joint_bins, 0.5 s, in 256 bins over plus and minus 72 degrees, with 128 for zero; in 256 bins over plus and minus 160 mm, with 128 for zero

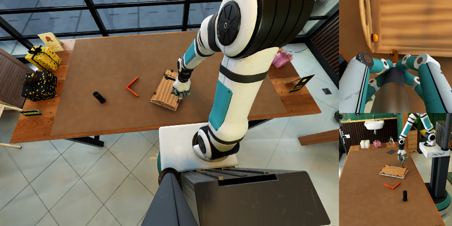R joints -9 16 134 6 31 84, 419 71 126, -3 5 -100, 17 -98 -5, 20, tips 0 -22 143, 17 -9 141, 11 11 140, -8 14 141, -19 -5 142. Torso joints 675. Base. Camera -3 181 836, 38 -4 -92, -10 -100 0

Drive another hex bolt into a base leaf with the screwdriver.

128 126 128 128 130 128 8 128 128 128 128 128 129 128 129 128 128 128 128 128 127 129 128 128 128 128
